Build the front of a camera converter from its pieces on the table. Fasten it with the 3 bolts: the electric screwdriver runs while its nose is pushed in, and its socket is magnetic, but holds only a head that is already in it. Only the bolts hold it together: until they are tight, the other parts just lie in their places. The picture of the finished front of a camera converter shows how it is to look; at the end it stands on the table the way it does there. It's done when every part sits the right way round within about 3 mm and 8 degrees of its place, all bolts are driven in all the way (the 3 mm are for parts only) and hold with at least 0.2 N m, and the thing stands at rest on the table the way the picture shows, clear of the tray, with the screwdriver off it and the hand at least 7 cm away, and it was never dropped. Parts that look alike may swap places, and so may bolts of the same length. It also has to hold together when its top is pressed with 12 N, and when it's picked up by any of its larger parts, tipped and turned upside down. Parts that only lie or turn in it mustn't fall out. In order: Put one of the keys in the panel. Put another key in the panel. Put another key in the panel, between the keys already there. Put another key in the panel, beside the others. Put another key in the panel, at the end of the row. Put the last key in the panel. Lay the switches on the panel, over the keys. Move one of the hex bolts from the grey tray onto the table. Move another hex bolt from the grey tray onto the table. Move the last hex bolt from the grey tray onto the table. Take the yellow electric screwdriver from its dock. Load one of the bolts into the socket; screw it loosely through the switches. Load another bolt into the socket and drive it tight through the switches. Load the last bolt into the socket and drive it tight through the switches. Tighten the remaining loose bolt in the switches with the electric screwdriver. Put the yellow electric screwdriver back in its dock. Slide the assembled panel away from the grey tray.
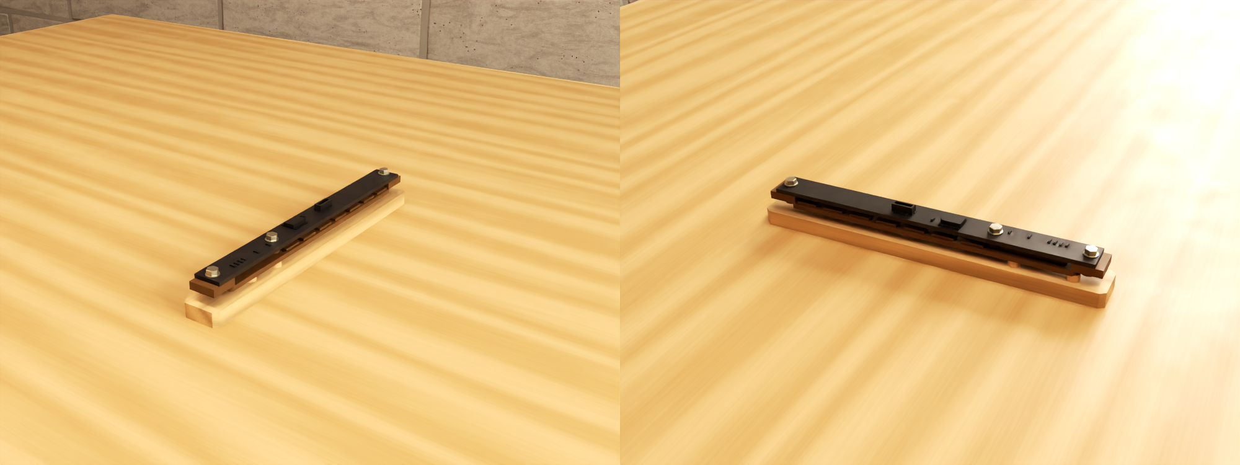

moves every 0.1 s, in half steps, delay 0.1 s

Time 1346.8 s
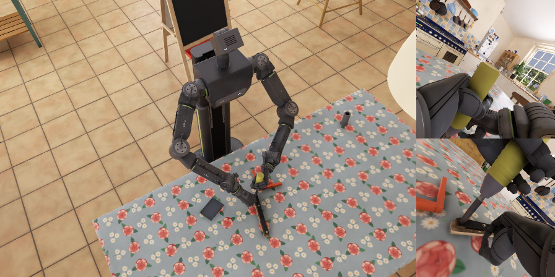C553 R528929463513599494590486458000t514534590i516542591m505538553r491536547l481535543e441855502 L530895470411516458459510591000t515461599i518457606m504467600r490462603l478457591e585877578

Ll499500500
hold
hold
hold
Ll501501500
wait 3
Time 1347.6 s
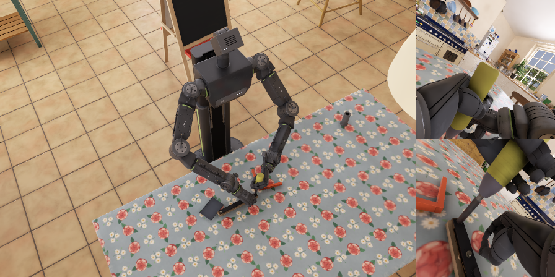C553 R528929463513599494590486458000t514534590i516542591m505538553r491536547l481535543e441855502 L530896471411517458459509591000t515461599i518457606m504467600r490462603l478458591e585876578

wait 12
Ll501501499
hold
hold
Ll500499500
hold
hold
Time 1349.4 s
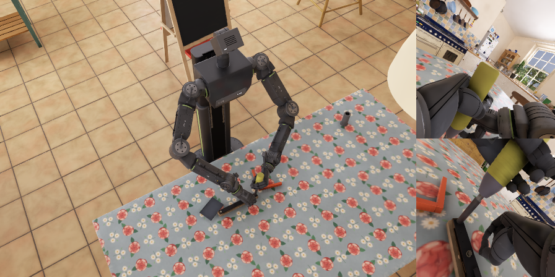C553 R528929463513599494590486458000t514534590i516542591m505538553r491536547l481535543e441855502 L530896471411517458459509591000t515461599i518457606m504467600r490462603l479458591e585876578

Ll499499500
hold
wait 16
R492498506 Lt502476486
R474496513 L502502502
R451496522 L496502500500500494500
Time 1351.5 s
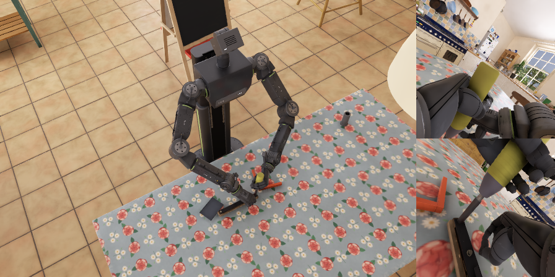C553 R527929463513599494590486458000t514534590i516542591m505538553r491536547l481535543e440855502 L530896471411517458459509591000t515461599i518457606m504467600r490462603l478457591e586876578

R433494534 L484504495505500484500
R423494539 L472506491507500476500t502476485
R417494541 L466510489509500472500
R417494539 L466512489509500470500e477498479
R423492535 L468512489509500470500
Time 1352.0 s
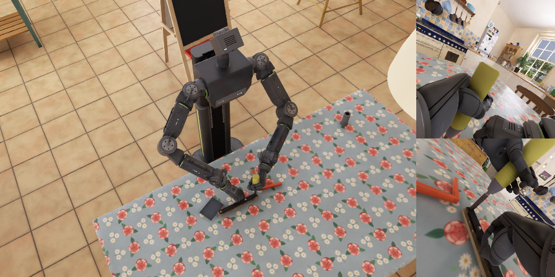C553 R511928470513599494590486458000t514534590i516542591m505538553r491536547l481535543e425854507 L525897469414531459460510591000t515461599i518457606m504467600r490462603l478457591e584876576

R433494534 L468514489511502470500
R443494530 L466516487511502470500
R459496523 L464518487511502470500
R478498513 L462520487509502470500
L470516491507500476500
